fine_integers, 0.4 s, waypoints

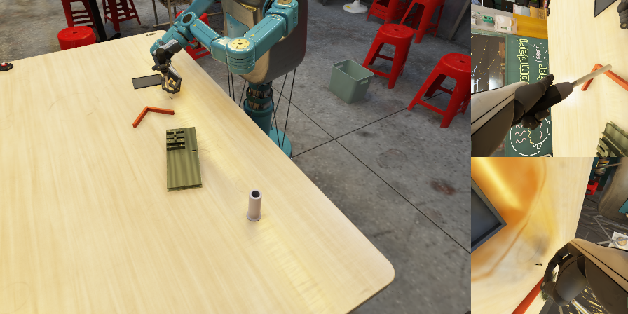R 493 -27 30, 63 62 -46, -77 59 -25, 0, tips 18 40 106, 20 50 107, 7 45 62. L 554 141 216, 38 55 -74, -85 53 -5, 0, tips 67 -96 78, 21 -32 72, 5 -29 60. Base. Camera 839 1181 833, -36 -61 -71, -87 50 1
49349,-2741,2973,-10466,17765,3080,0,1791,4002,10615,2010,4985,10703,653,4508,6236,55411,14104,21603,-12086,21286,4063,0,6687,-9552,7824,2132,-3151,7165,526,-2918,6016,0,0,0

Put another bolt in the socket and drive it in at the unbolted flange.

49314,-2755,2948,-10468,17768,3076,0,1842,4284,10429,1978,4652,10498,651,4439,6316,57087,20040,25917,-9469,19652,5340,0,6474,-9561,7985,2114,-3141,6475,532,-3489,5742,10,2,4
